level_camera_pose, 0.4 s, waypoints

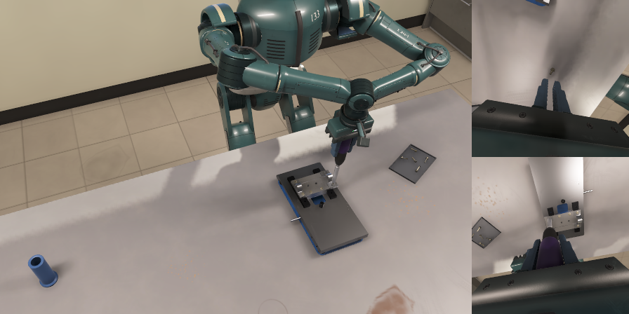R 288 870 796, -2 100 6, -93 0 -36, 35. L 360 1057 989, -1 100 0, -42 -1 91, 11. Base. Camera 1091, 0 75 66, 100 0 0
R572718449498600506407500464035 L590764497499600500458499591011 B500500500

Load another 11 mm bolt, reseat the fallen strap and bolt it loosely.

R572719450498600506407500464000
